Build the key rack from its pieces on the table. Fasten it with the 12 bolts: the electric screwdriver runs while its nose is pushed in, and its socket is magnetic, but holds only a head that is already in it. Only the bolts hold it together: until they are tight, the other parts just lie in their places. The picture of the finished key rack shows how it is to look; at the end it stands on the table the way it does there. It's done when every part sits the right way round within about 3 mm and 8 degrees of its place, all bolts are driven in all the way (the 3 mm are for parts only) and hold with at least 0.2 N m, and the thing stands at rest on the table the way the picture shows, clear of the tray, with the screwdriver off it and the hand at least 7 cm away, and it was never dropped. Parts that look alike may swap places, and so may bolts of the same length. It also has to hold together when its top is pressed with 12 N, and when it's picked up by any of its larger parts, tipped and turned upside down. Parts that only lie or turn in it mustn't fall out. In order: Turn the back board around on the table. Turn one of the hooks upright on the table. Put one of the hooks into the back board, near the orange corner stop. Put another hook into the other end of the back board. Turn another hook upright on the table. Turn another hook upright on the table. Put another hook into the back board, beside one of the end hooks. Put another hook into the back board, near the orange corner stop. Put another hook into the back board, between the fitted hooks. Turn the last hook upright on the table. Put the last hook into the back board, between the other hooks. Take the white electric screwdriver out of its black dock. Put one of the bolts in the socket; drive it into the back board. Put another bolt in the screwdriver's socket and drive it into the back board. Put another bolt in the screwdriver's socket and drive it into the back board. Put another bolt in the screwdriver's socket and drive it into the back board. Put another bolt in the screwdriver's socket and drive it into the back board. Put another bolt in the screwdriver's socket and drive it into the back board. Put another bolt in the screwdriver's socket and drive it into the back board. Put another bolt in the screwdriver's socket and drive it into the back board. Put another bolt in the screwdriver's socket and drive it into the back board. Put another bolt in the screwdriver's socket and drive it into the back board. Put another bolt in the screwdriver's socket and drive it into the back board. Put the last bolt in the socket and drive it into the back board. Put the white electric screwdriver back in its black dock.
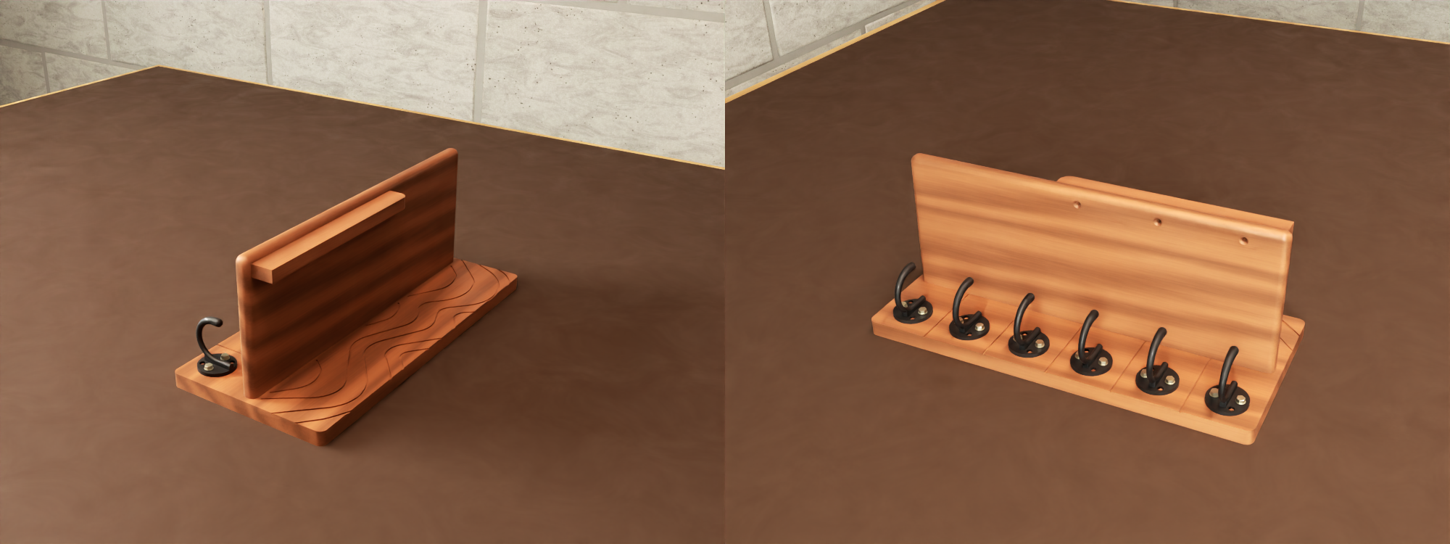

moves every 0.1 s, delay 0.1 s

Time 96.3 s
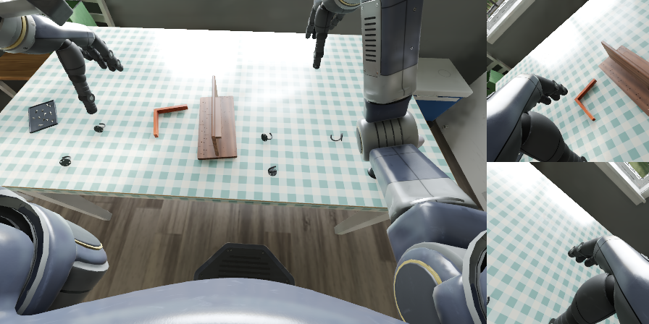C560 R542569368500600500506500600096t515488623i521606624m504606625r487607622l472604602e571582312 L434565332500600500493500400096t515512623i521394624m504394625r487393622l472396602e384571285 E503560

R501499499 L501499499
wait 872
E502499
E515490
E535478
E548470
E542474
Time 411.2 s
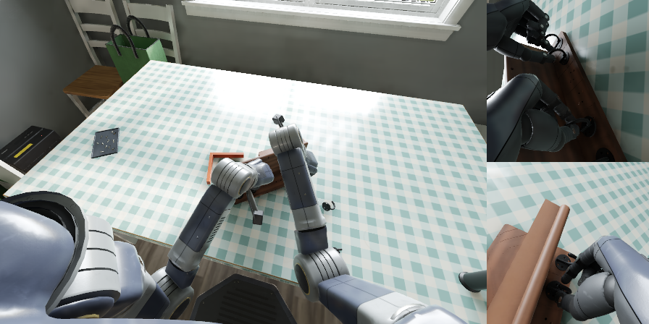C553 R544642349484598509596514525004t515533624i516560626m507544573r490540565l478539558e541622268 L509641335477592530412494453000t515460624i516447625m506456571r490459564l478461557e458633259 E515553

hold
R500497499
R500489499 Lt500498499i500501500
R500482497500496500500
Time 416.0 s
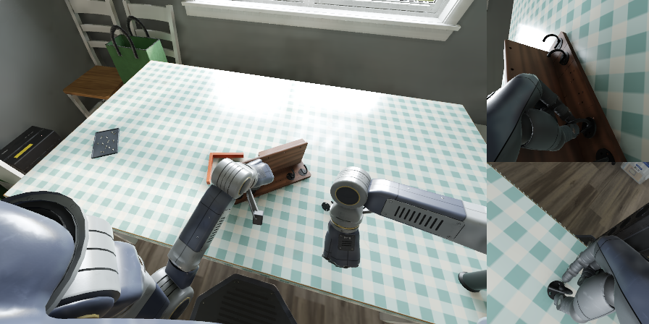C553 R565645285517597520492522403009t515530624i515563626m507544574r490540566l479539559e618573266 L509641335477592530412494453000t515459625i517447625m506456571r490459564l478461557e457633259 E515553

hold
Lt500499500
hold
hold
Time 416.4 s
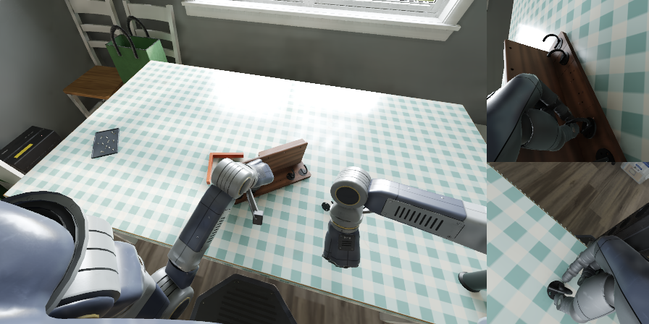C553 R565645285517597520492522403009t515530624i515563626m507544574r490540566l479539559e618573266 L509641335477592530412494453000t516458624i516447625m506456571r490459564l478461557e457633259 E515553

Lt500498499
hold
hold
hold
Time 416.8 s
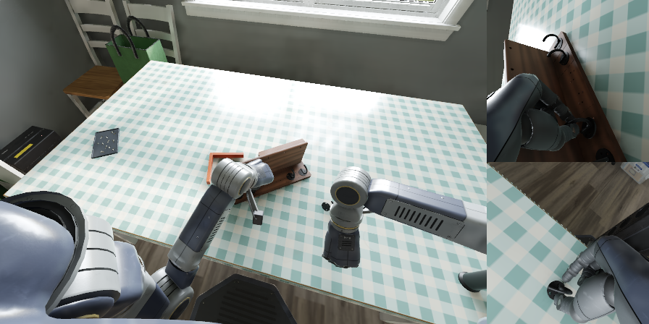C553 R565645285517597520492522403009t515530624i515563626m507544574r490540566l479539559e618573266 L509641335477592530412494453000t515459624i516447625m506456571r490459564l478461557e457633259 E515553

hold
hold
hold
hold
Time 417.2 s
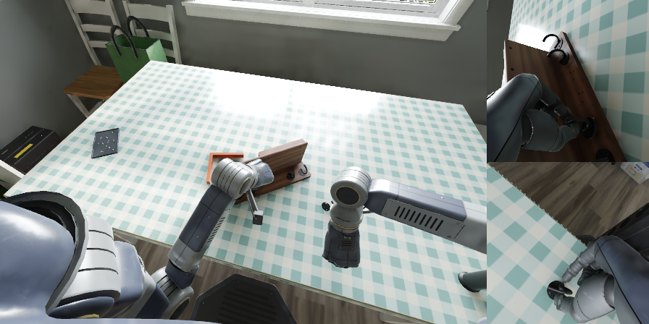C553 R565645285517597520492522403009t515530624i515563626m507544574r490540566l479539559e618573266 L509641335477592530412494453000t515459624i516447625m506456571r490459564l478461557e457633259 E515553

hold
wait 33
Lt499498500
hold
hold
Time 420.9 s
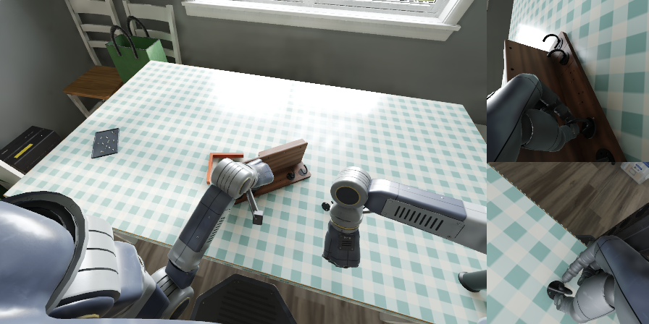C553 R565645285517597520492522403009t515530624i515563626m507544574r490540566l479539559e618573266 L509641335477592530412494453000t515459624i516447625m506456571r490459564l478461557e457633259 E515553

Lt500498499
hold
Lt501498499
hold
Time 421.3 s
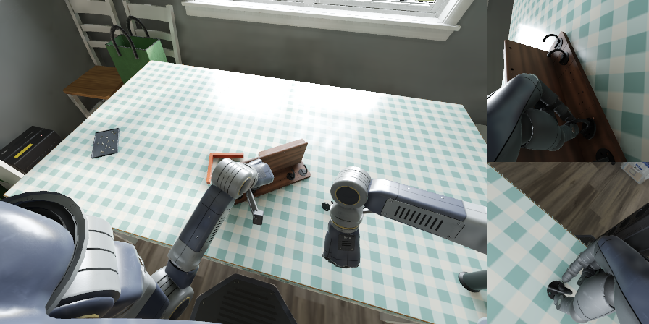C553 R565645285517597520492522403009t515530624i515563626m507544574r490540566l479539559e618573266 L509641335477592530412494453000t515458624i516447625m506456571r490459564l478461557e457633259 E515553

hold
Lt500499500
hold
hold
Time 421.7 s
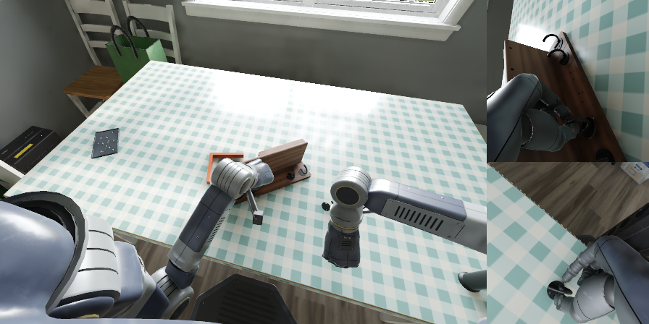C553 R565645285517597520492522403009t515530624i515563626m507544574r490540566l479539559e618573266 L509641335477592530412494453000t515458624i516447625m506456571r490459564l478461557e457633259 E515553

hold
hold
hold
hold
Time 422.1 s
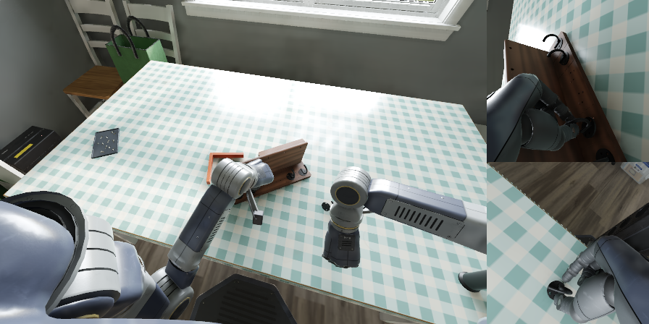C553 R565645285517597520492522403009t515530624i515563626m507544574r490540566l479539559e618573266 L509641335477592530412494453000t515459624i516447625m506456571r490459564l478461557e457633259 E515553

hold
hold
hold
hold
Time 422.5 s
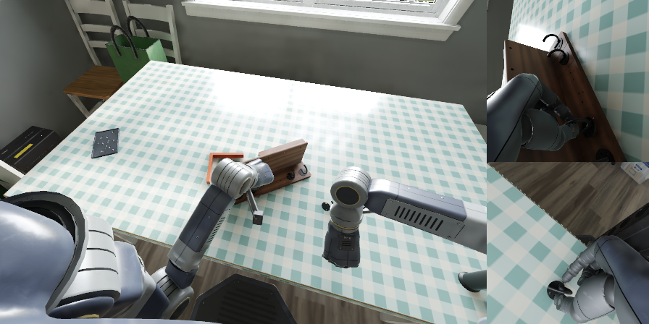C553 R565645285517597520492522403009t515530624i515563626m507544574r490540566l479539559e618573266 L509641335477592530412494453000t515458624i517447625m506456571r490459564l478461557e457633259 E515553

hold
R499500500t501504500i501495500 Li500501500
Rt501506500i501494500 L500500500500502500500
R498500501t500505500i501493500 L501501500500505500500
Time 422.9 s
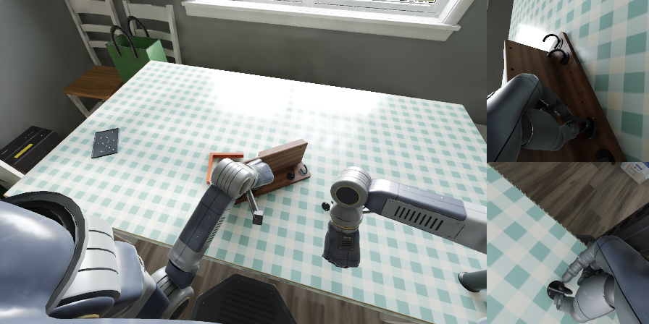C553 R565645285517597520492522403007t515531624i515562626m507544574r490540566l479539559e618573266 L509641335477592530412494453000t515458624i516447625m506456571r490459564l478461557e457633259 E515553

Rt500505500i501493500 L501501501500506500500
R499499500t500504500i501493499 L501501501500506500500
Rt500504500 L500501501
Rt500502499i500496499 L499501500
